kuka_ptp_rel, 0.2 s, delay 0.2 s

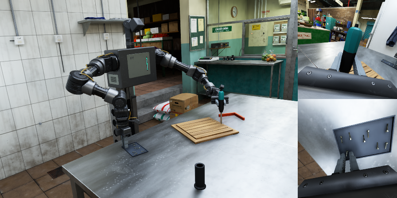R joints 79 59 -111 112 -63 -17 -117, 399 -391 15, 1 1 -100, 98 -22 0, 13. L joints 55 42 -86 75 17 26 -112, 685 183 167, 58 -82 0, -82 -58 -1, 32. Torso joints 735. Base. Camera 1369 -1083 588, -71 66 -25, 69 72 -7

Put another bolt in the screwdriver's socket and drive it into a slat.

R: PTP_REL {A1 0.01, A2 0.00, A3 0.01, A4 -0.05, A5 -0.01, A6 0.04, A7 -0.05}
R: GRIP(6.1)
L: GRIP(0.4)
